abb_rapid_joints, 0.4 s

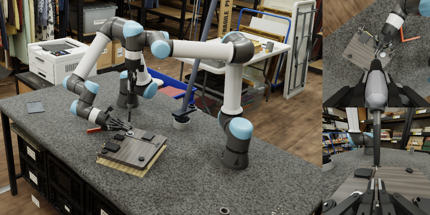R joints 5 25 112 75 28 25, 422 -41 117, -49 84 -23, 86 50 1, 6. L joints 38 7 81 89 90 6, 409 -23 354, 1 0 -100, -53 -85 0, 32. Camera 1482 1122 1032, -67 -59 -44, -69 72 9
T_ROB_R: MoveAbsJ [5.0,25.4,111.8,75.1,28.0,24.9], vmax, fine, tool0;
T_ROB_R: g_MoveTo 5.6;
T_ROB_L: MoveAbsJ [37.9,7.4,81.3,89.0,89.9,5.9], vmax, fine, tool0;
T_ROB_L: g_MoveTo 32.2;

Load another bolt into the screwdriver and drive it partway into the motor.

T_ROB_R: MoveAbsJ [3.8,25.5,111.3,73.7,29.0,23.8], vmax, fine, tool0;
T_ROB_R: g_MoveTo 8.3;
T_ROB_L: MoveAbsJ [38.0,7.4,81.2,88.9,89.9,6.5], vmax, fine, tool0;
T_ROB_L: g_MoveTo 22.4;
